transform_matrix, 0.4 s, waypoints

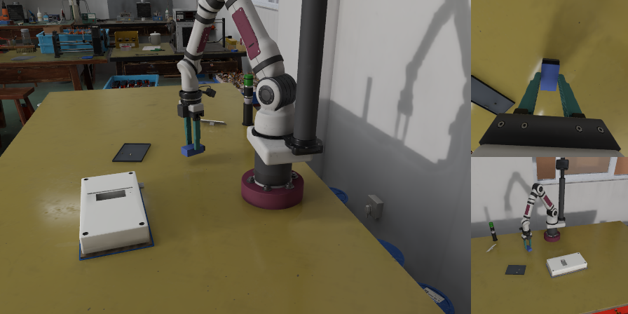R 184 -258 824, 0 0 -100, -44 90 0, 35. Camera 314 918 1303, -20 -89 -41, -97 22 0
matrix: -0.897 -0.442 0.000 0.184 -0.442 0.897 -0.001 -0.258 0.001 -0.001 -1.000 0.824; gripper: 0.035

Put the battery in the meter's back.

matrix: -0.955 -0.297 0.015 0.293 -0.297 0.954 0.045 -0.140 -0.028 0.039 -0.999 0.858; gripper: 0.027
